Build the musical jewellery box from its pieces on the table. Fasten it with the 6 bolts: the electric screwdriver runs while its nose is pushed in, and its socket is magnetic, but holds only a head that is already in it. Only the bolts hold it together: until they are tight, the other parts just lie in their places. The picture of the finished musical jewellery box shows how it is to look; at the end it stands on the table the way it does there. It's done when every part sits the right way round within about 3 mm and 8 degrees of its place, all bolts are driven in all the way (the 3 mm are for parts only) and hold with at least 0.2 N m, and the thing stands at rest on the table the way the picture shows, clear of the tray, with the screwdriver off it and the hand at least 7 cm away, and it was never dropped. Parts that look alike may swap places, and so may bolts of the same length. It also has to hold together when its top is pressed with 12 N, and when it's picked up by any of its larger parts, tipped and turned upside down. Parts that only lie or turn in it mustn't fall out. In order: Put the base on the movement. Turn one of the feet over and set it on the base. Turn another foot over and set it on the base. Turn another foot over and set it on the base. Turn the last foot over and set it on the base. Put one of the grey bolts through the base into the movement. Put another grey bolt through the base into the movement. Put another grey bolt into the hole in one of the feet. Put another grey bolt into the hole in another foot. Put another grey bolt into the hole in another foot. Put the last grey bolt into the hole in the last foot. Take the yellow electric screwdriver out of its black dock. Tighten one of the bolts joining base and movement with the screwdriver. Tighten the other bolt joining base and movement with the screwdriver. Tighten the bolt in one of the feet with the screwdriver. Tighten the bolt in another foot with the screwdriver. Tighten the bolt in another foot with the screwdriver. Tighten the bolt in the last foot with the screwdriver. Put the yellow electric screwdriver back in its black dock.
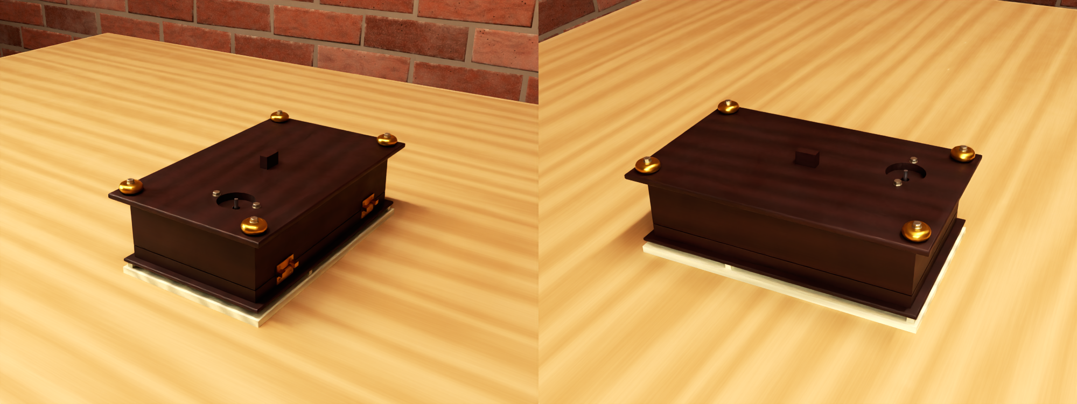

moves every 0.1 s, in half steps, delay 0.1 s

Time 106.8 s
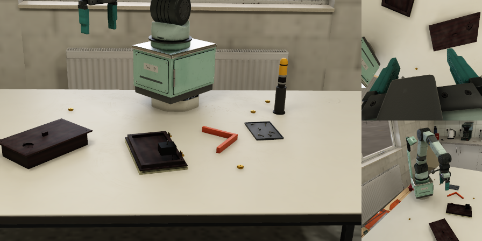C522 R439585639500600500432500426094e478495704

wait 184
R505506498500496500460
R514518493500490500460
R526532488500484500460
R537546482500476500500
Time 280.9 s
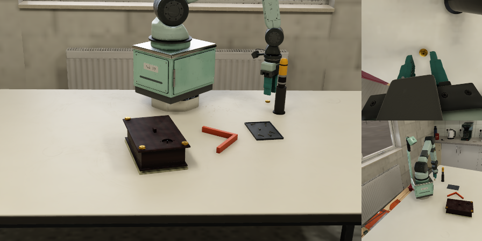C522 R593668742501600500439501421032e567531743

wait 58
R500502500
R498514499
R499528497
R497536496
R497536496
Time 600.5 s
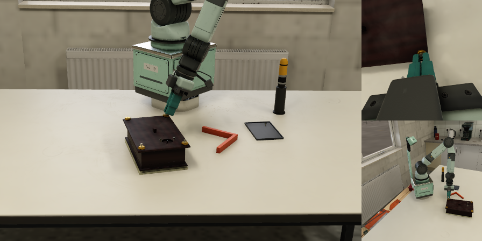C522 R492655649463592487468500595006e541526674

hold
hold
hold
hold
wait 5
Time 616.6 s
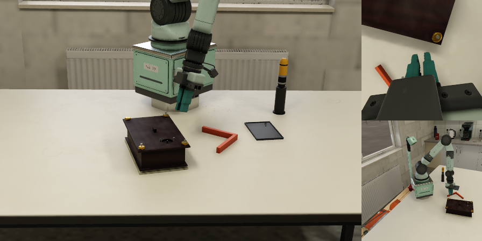C522 R503652647477596481436500577011e531517676

R532504493508464493500
R532504493507464495500
R532504498507462495500
R531504499507462495500
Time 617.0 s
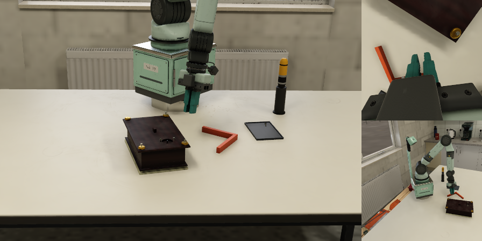C522 R511653645488597481415500553011e525516674

R531504499506462496500
R530504501505462498500
R529504505507462499500
R527504504507464499500
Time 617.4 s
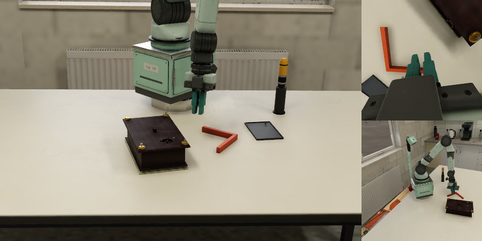C522 R517654646495598483404500528011e522516672

R527504504505462498500
R527504504505462498500
R528502507504462500500
R528502507504462500500
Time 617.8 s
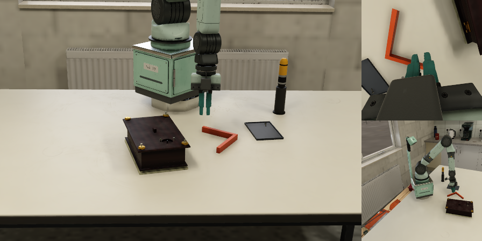C522 R523654647500599487400500500011e520516671

R525504508503462499500
R525504508502462501500
R526504510502462501500
R526504510502462501500
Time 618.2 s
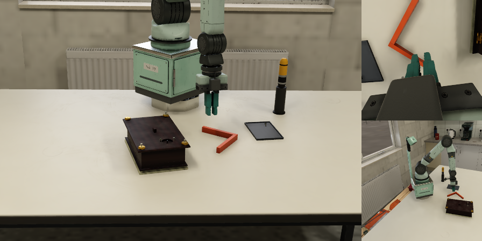C522 R529655648503599489404500472011e521517671

R523502511502464501500
R526502510502462501500
R526502510504462502500
R527502508504462502500
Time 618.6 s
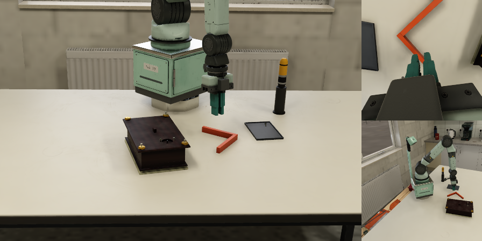C522 R534656651505600492415500447011e522517671

R527502508502462501500
R527504508502462501500
R524504509502462501500
R524504509502462501500
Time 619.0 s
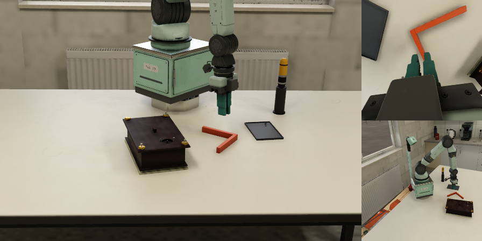C522 R540656653506600495433500425011e524518670

R526504510502462501500
R526504510501462503500
R524502509501462503500
R526502510502462501500
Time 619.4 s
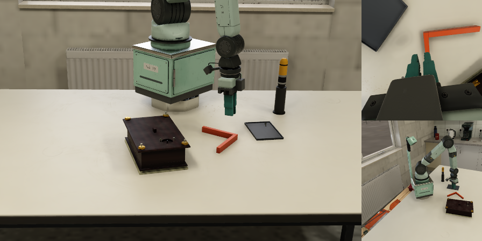C522 R545657655505600497457500410011e525520670

R527502508502464501500
R525504508499464502500
R527504508499462502500
R528502511501460503500
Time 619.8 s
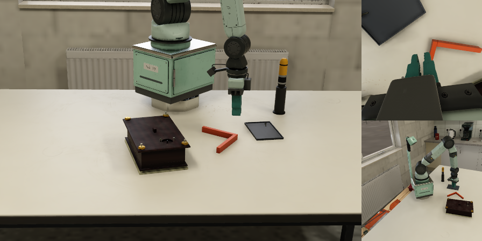C522 R550658657504600499483500401011e527521670

R528502511501462503500
R527502508499462502500
R527502508499462502500
R525502512499462502500
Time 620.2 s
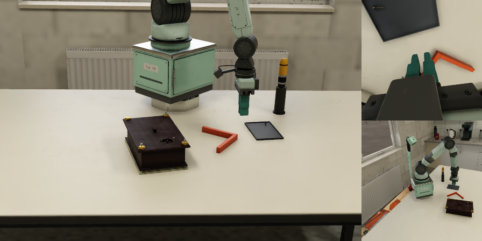C522 R556658659503600500512500401011e529522670

R526502515499462502500
R524502514499462502500
R526502515500462500500
R526502515500462500500
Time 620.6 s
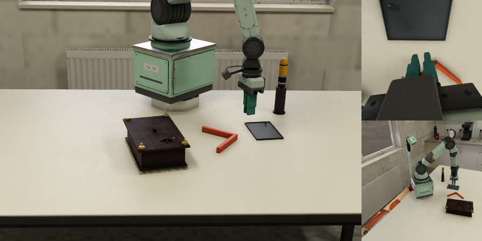C522 R561659661501600500536500407011e532524670

R524502516499462502500
R525502517499462502500
R523504517500464500500
R522504519500462500500
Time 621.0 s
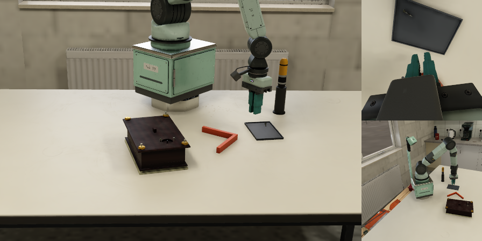C522 R567659665501600500563500422011e534525670

R521504521500462500500
R521502521500462500500
R520502523500462500500e508508497
R519504525500462500500
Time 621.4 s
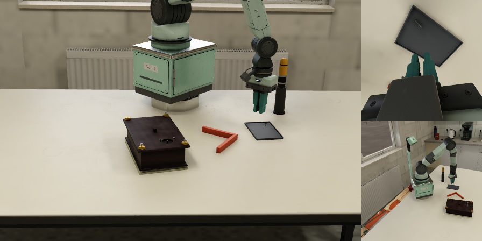C522 R571660669500600500582500443011e536527670

R521504526500462500500
R521502526500462500500
R521502526500462500500
R518504526500462500500
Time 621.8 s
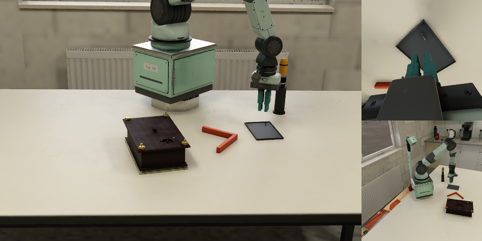C522 R575660675500600500595500468011e539529670

R517516524500466500500
R514528518500474500500
R508536511500486500500
R505536504
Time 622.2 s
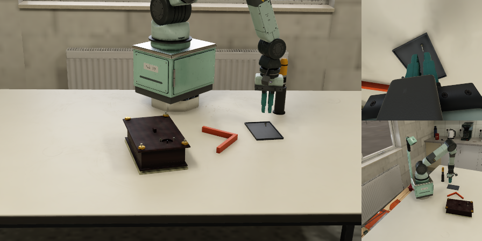C522 R579664679500600500599500488011e543532670

R502524501
hold
hold
hold
hold
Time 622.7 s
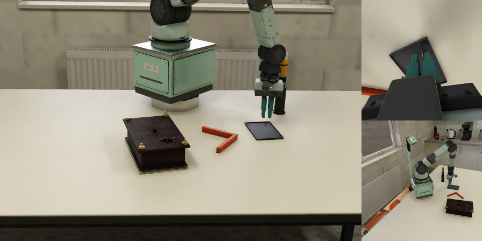C522 R579669679500600500599500490011e546536671

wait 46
R501508498
R501522498
R501532498
R501532498
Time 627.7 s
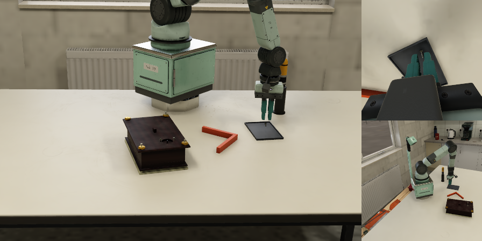C522 R579671679500600500599500490011e547537671

R501524498
R500518500
R500510500
R500504500
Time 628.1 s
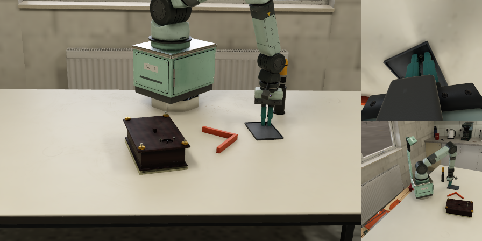C522 R579676679500600500599500490011e551541671

hold
hold
R500500500500500500489
hold
hold
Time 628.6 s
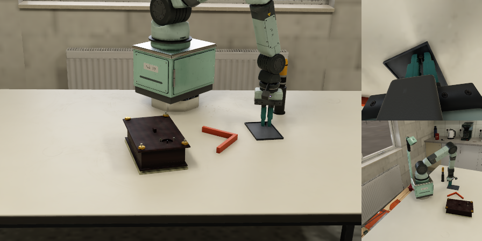C522 R579677679500600500599500490011e551541671

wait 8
R500498500
R500486500
R499472502
R497470512500498500500
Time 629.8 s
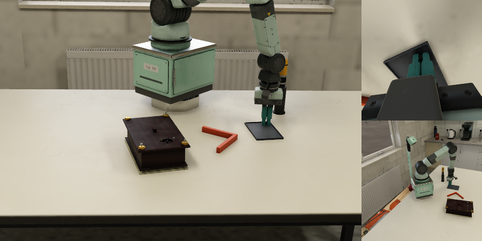C522 R579676679500600500599500490006e551541671

R493476528500494500500
R490488553500490500500e518478537
R486496575500488500500
R484500581500488500500
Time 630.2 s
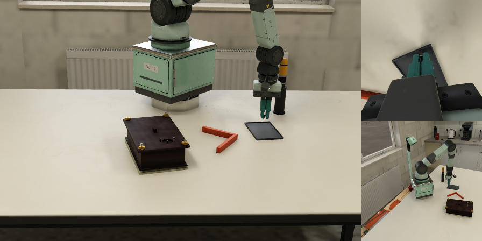C522 R578671685500600500600500494006e551535675

R484504570500490500500
R490510548500492500500e536500559
R495518529
R496520513502498501500e515516505
